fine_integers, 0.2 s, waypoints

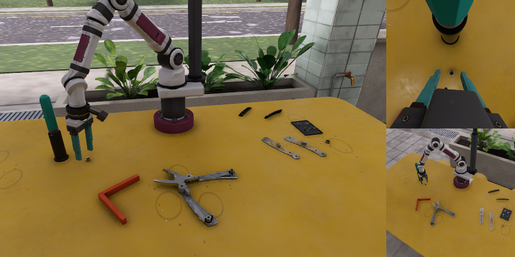R 218 -328 39, -4 -8 -100, -89 45 0, 50. Camera 1041 -95 548, -87 15 -48, 17 99 0
21819,-32756,3939,16028,-26171,751,5000

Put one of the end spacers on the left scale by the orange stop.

21735,-32735,3885,15924,-25995,873,4200
